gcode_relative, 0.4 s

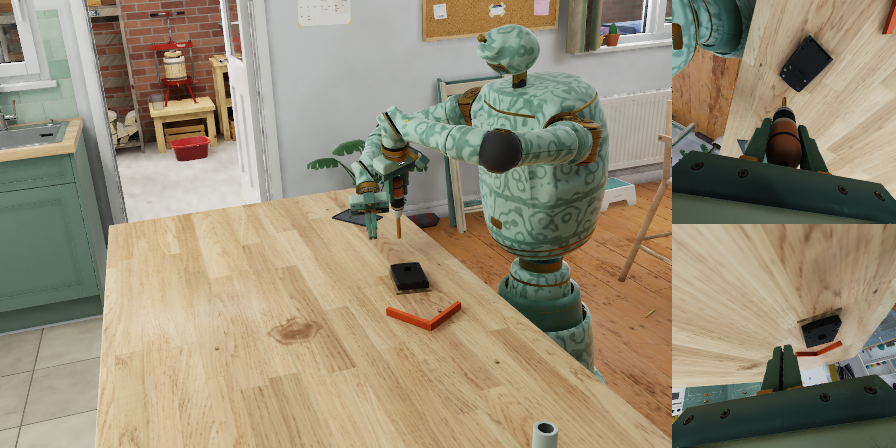R 507 -82 847, 18 68 -71, -95 30 4, 2. L 481 46 1007, -12 -29 -95, 96 23 -19, 35. Base. Camera 1096 1550 1566, -26 -89 -37, -95 31 -6

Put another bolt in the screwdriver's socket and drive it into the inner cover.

T1 G91 G1 X1.9 Y12.7 Z1.0 A0.7 B-2.3 C2.0 S0.1
T2 G91 G1 X42.1 Y-27.5 Z2.5 A-7.4 B-0.9 C0.8 S0.3
